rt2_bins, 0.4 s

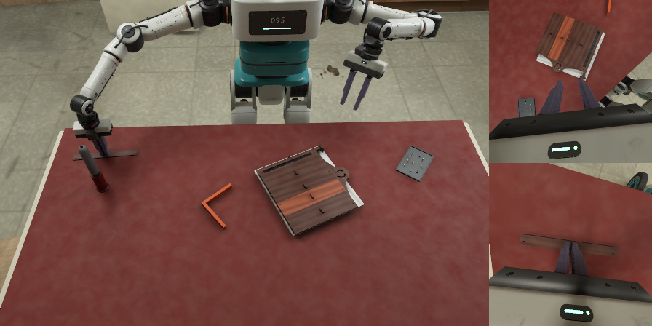R 401 -682 18, 0 0 -100, -9 100 1, 7. L 397 245 256, 35 -24 -91, -57 -82 0, 39. Base. Camera 1407 -113 1235, -61 -1 -79, 1 100 -2

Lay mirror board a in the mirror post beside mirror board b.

0 128 128 160 128 128 128 255 128 128 128 128 128 128 177 128 128 128
